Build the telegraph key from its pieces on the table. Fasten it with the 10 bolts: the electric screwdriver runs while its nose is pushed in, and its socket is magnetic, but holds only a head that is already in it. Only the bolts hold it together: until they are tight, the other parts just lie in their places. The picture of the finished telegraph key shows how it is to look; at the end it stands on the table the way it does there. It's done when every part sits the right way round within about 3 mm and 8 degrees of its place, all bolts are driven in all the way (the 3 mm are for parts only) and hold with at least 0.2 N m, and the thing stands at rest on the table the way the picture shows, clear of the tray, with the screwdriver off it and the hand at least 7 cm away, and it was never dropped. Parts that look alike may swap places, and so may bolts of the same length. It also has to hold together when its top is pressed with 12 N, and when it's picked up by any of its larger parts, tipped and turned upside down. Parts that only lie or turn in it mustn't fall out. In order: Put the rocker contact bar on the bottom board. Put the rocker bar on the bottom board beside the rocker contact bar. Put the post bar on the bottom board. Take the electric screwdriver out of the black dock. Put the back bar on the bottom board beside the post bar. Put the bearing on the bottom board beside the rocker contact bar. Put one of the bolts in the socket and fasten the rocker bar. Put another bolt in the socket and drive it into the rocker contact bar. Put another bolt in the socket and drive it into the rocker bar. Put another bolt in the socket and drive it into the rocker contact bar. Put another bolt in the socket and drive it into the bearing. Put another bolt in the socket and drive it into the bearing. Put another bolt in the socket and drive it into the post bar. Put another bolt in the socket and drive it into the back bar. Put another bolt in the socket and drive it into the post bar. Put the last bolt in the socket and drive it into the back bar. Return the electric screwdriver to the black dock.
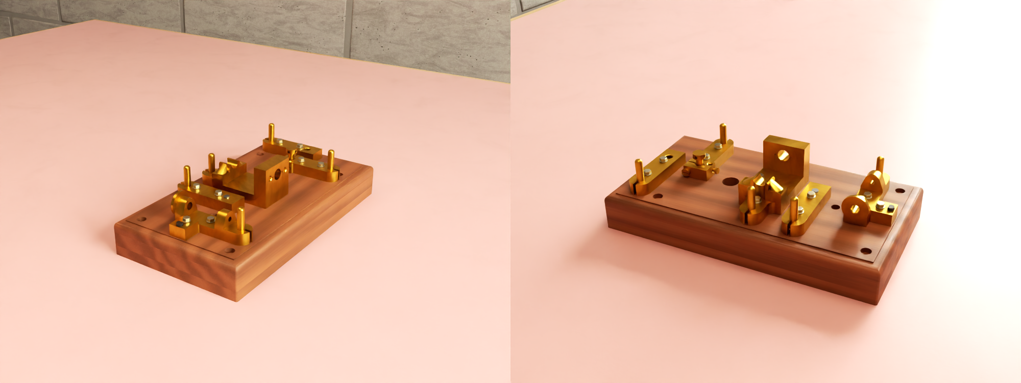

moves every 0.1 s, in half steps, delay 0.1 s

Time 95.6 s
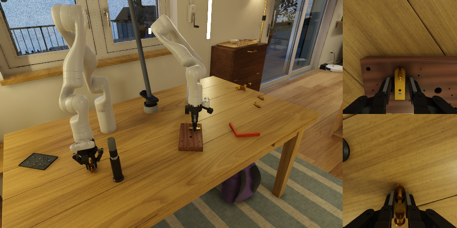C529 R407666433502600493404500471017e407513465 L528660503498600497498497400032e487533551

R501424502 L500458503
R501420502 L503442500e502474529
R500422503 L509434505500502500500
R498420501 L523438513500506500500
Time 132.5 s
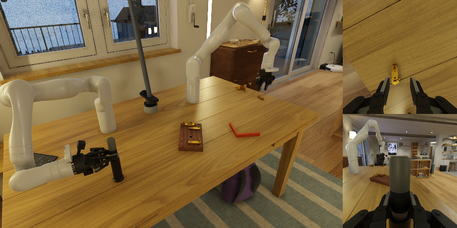C529 R439636423591493542541497409031e354574431 L661650612496600501403497475038e603522595

L502540506500498500500
L498528501
L499514498
L496508498
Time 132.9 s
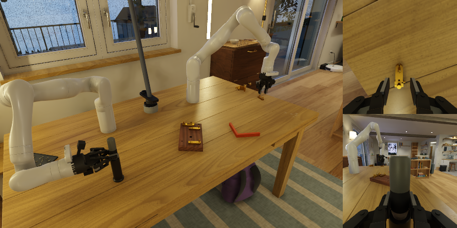C529 R439636423591493542541497409031e354574431 L662657614496600501404497472038e608526596

hold
hold
L502498499
hold
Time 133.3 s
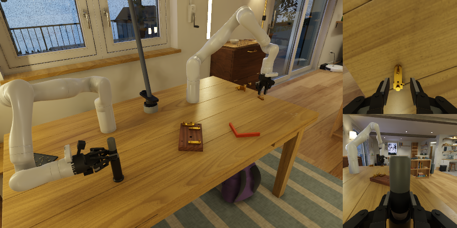C529 R439636423591493542541497409031e354574431 L662658614497600501404497473038e608527596

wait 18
L501504502
L502510503
L504518505500502500500
L505524506
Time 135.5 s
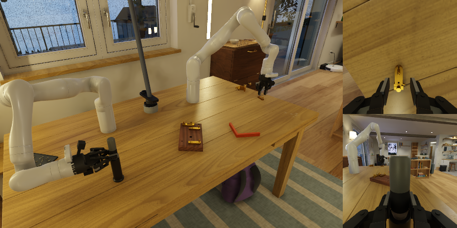C529 R439636423591493542541497409031e354574431 L662660614496600501404497473038e608527596

L502528506
L498530501
L500522497
L500512497
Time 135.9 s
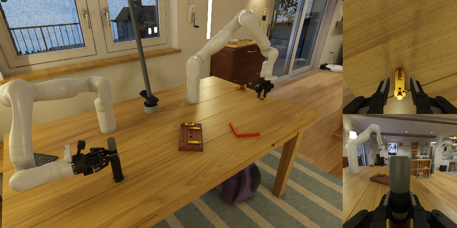C529 R439636423591493542541497409031e354574431 L663666615497600501404497474038e612530597

L502504499
hold
L500500500500500500471
L500500500
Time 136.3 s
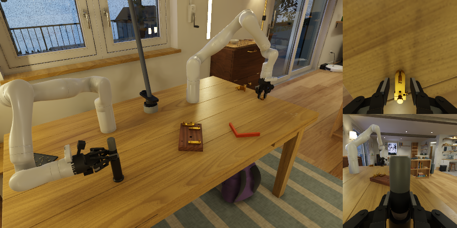C529 R439636423591493542541497409031e354574431 L663667615497600501404497474038e612531597

hold
hold
hold
hold
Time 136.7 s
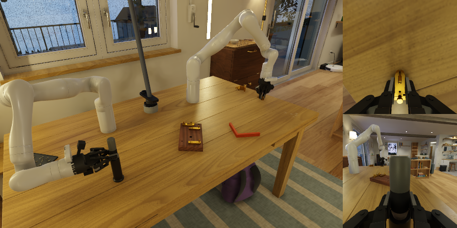C529 R439636423591493542541497409031e354574431 L663667615497600501404497474017e612531597

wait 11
L500498500
L500494500
L498482501
L497468500
L488456491500504500500
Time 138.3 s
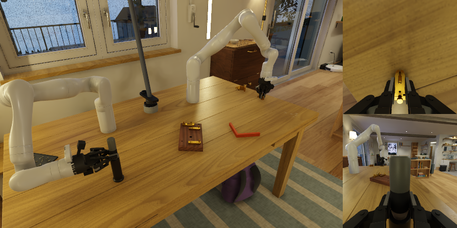C529 R439636423591493542541497409031e354574431 L663665615497600501404497473017e612530597

L476448478500510500500
L458454462500516500500
L441466444501520502500e442460471
L430478433501524502500
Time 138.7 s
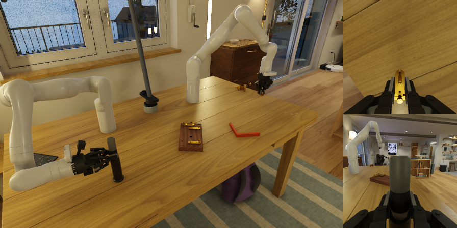C529 R439636423591493542541497409031e354574432 L658655611497600501402498480017e603522596

L426482428500528500500
L425482429500528500500
L422482426501528502500
L421480427501528502500e432470474
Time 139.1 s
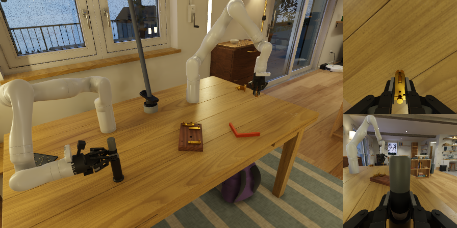C529 R439636423591493542541497409031e354574432 L642651596497600502400497500017e590514591

L415482427500528500500
L418482430500528500500
L422482432500528500500
L423482433501528502500
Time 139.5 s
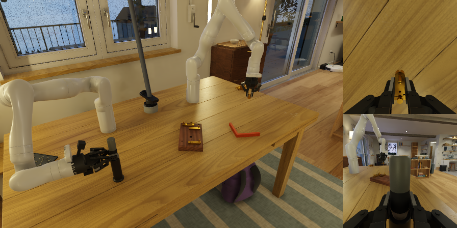C529 R439636423591493542541497409031e354574432 L624647581498600503402498520017e575508587

L421486435501528502500
L419488431500528500500
L420484426498528501500
L423484423498528501500
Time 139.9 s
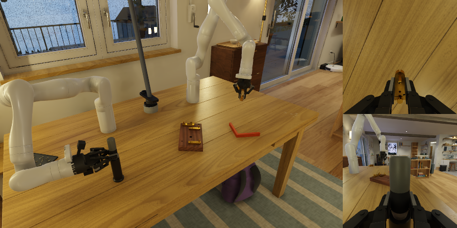C529 R439636423591493542541497409031e355574432 L607644567499600503409497540017e563504586

L424486425500528500500e456494486
L424492428500528500500
L425494429500528500500
L422496426498528501500
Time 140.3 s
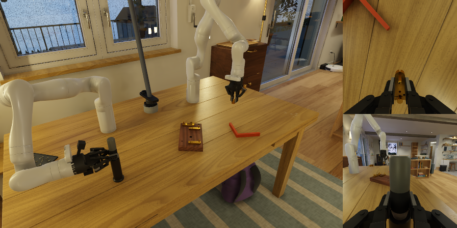C529 R439636423591493542541497409031e355574432 L591641551499600504419497559017e554502584

L420500420500528500500
L419500421500528500500
L414498425501530502500
L416498428498530501500
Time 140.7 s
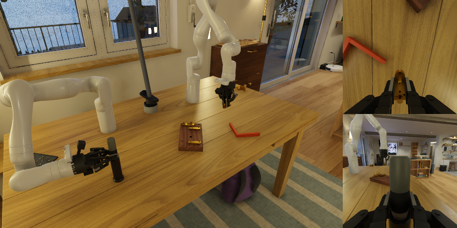C529 R439636423591493542541497409031e355574432 L574641535500600504433497574017e548503579

L422500429498528501500
L425502429498528501500e472516461
L424498428500528500500
L422500429500528500500
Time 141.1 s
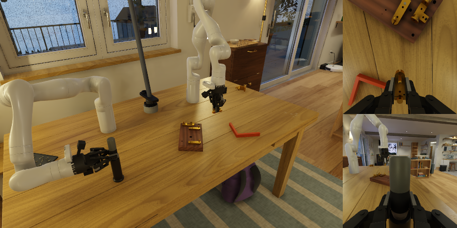C529 R439636423591493542541497409031e355574432 L557641520500600503451497587017e543506572

L421500427500528500500
L421502427500528500500
L418502427498528501500
L419502431498528501500
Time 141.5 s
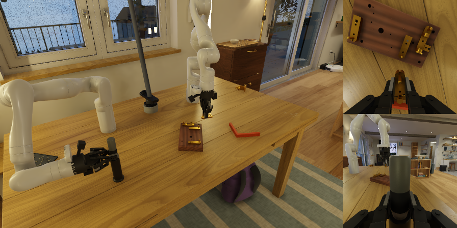C529 R439636423591493542541497409031e354574432 L540641504501600504470497595017e537510562

L419500431500528500500
L423500433500528500500
L428504437500526500500e464536457
L445512449498520501500
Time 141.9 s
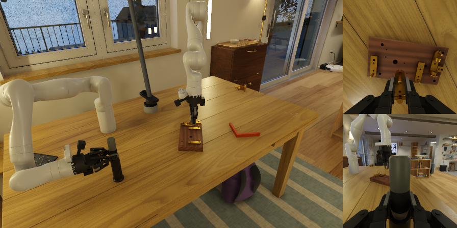C529 R439636423591493542541497409031e354574432 L523641490502600503491497600017e531517552

L462520464498514501500
L481530479498508501500
L491538489
L500544497
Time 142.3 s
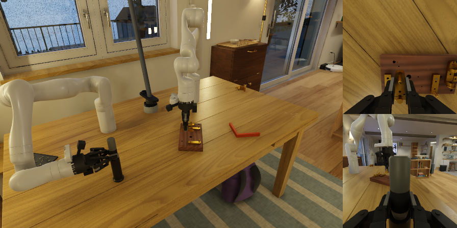C529 R439636423591493542541497409031e355574432 L514645481502600503502497600017e527524545

L503544500
L501536502
L501528502
L500518500
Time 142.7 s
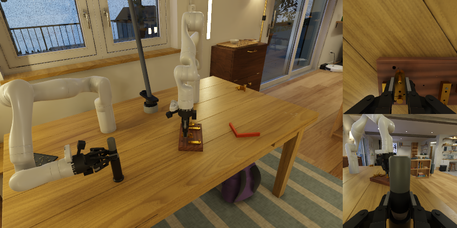C529 R439636423591493542541497409031e354574432 L514654481502600503503497600017e527528541

L500510500
L499502498
L499500498
hold
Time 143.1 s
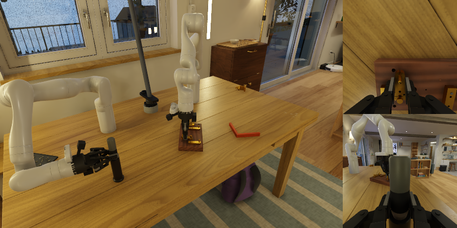C529 R439636423591493542541497409031e354574432 L514657481502600502502497600017e526529540

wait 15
L500502500
L501504502
L500506503502500499500
L500506500
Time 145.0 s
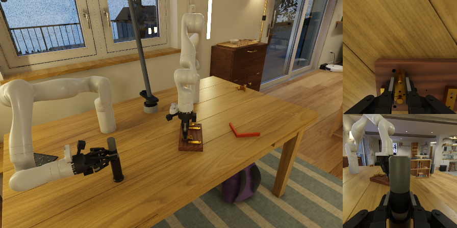C529 R439636423591493542541497409031e354574432 L514658481502600503503497600017e526529540

L499506498
L500504500
L500504500
L500504500
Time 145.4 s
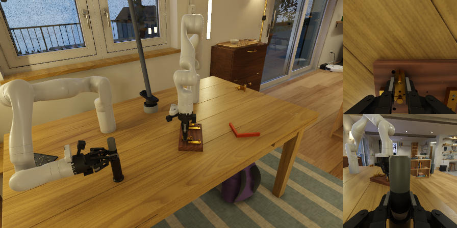C529 R439636423591493542541497409031e354574432 L514659481502600503502497600017e526530539

L500504500
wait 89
L500504500500500500514
L500504500500500500509
hold
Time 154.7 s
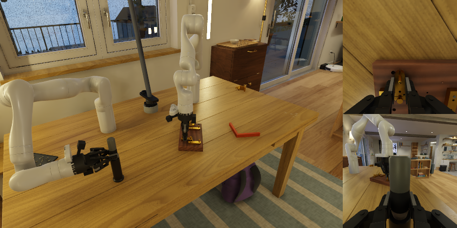C529 R439636423591493542541497409031e354574432 L514659481502600503503497600017e526530539

hold
hold
L500496500
hold
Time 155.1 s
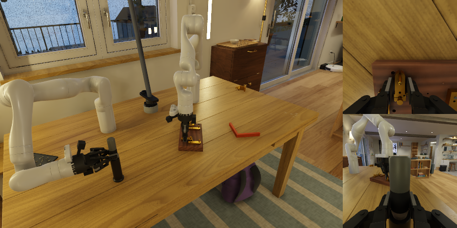C529 R439636423591493542541497409031e354574432 L514660481502600503503497600026e526530539

L498488501
L498476501
L497458500
L499448498
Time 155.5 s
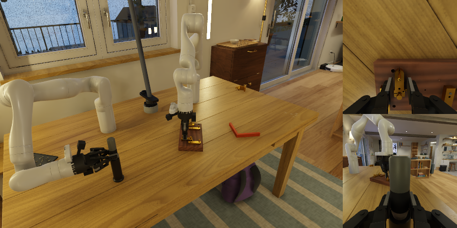C529 R439636423591493542541497409031e354574432 L513656481502600503503497600026e526529540

L504442505
L511442511500498500500
L521452524500494500500
L532468538500490500504
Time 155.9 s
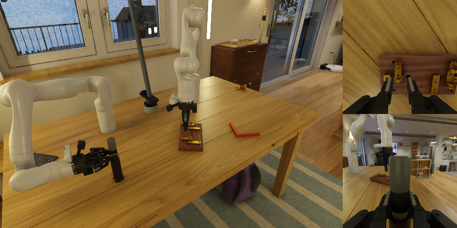C529 R439636423591493542541497409031e354574432 L515643483502600502501498600026e528523546

L543482552500486500500
L551488562500484500500e515462549
L554496572502484499500
L557500577502484499500
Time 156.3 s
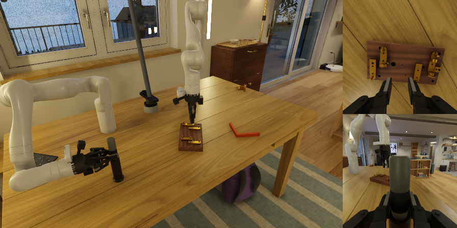C529 R439636423591493542541497409031e354574431 L524640495502600503491497600030e531515555

L559500579500482500500
L558498574500482500500
L556498573500484500500
L555500574500484500500
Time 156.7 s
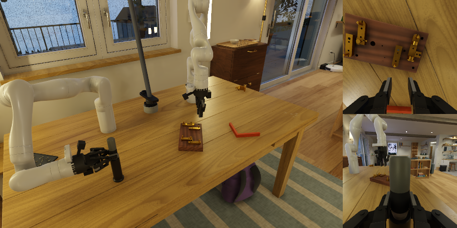C529 R439636423591493542541497409031e354574431 L537640511502600503478497598030e536508566

L555500574500482500500
L555500571500482500500
L559500566500482500500
L562502563503482500500
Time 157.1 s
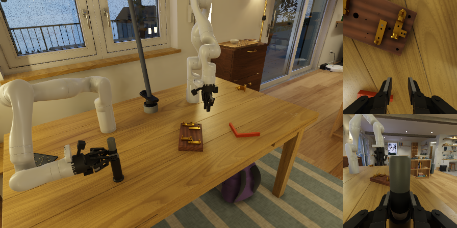C529 R439636423591493542541497409031e354574431 L548640526501600503466498594030e541503577

L563500555503484500500e511492527
L567498547500484500500
L573498539500482500500
L581502539502482499500
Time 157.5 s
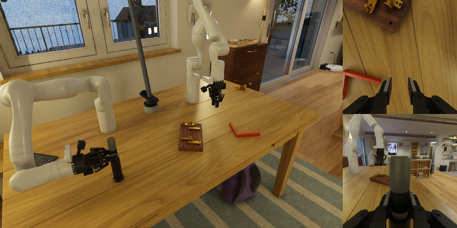C529 R439636423591493542541497409031e354574431 L562640537500600503454497589030e544501584

L585502541502482499500
L587504547502482499500
L586502552500484497500
L584502556502484496500
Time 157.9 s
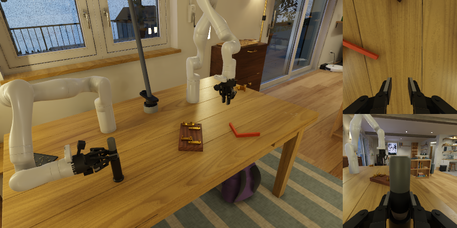C529 R439636423591493542541497409031e354574431 L581641547500600504443497582030e550501586

L582500563505482494500
L582500573507482492500
L579500578507482489500
L575502581509482488500e513504497
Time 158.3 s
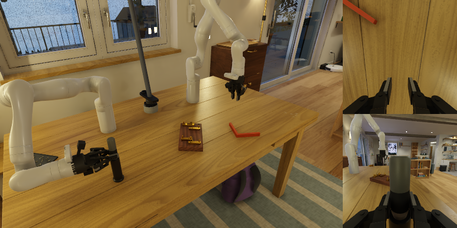C529 R439636423591493542541497409031e354574431 L598641561504600507433497574030e555501588

L572504583510484490500
L566506588510484490500
L559504596510482490500
L553504601510482490500
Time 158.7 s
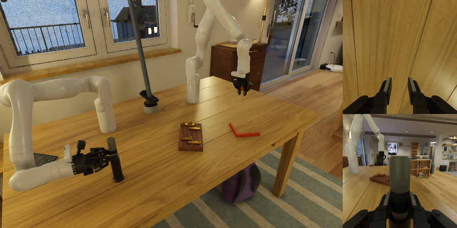C529 R439636423591493542541497409031e354574432 L613641579510598514424498565030e559502588

L546504601513482490500
L539504599513484490500
L532504597511484491500e515506491
L526502599511482491500
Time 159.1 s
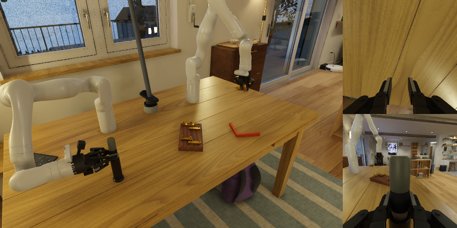C529 R439636423591493542541497409031e354574431 L622642601514596524416499554030e564503589

L519502596513482490500
L514504596514482492500
L513504591514484495500
L519502589512484493500
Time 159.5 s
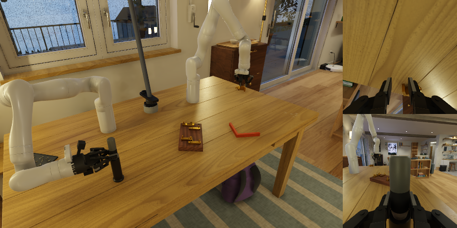C529 R439636423591493542541497409031e354574432 L626643621515593534409499542030e568505588

L527502588512484493500
L535504584514482495500
L543506575514484495500
L543508565512486496500
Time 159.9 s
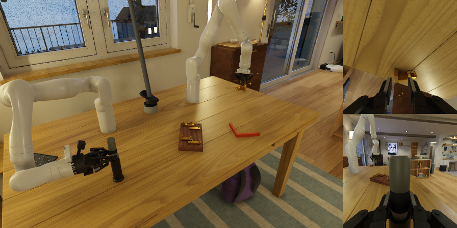C529 R439636423591493542541497409031e354574432 L633644639514589543405500530030e577509586

L538514552509488495500
L530522535508492497500
L516530518504496499500
L508534507502498499500
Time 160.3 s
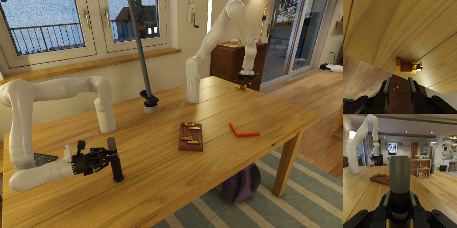C529 R439636423591493542541497409031e354574431 L640648649512586550403500523030e589516584

L501532502
L500526497
L500516497
L499508498
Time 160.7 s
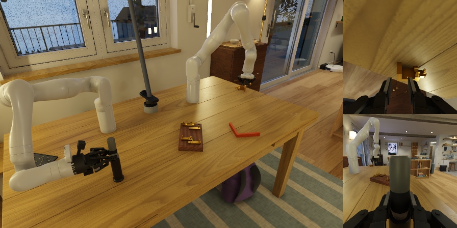C529 R439636423591493542541497409031e354574431 L641654649512586550403501522030e595521582

hold
hold
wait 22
L500502500
L501506502
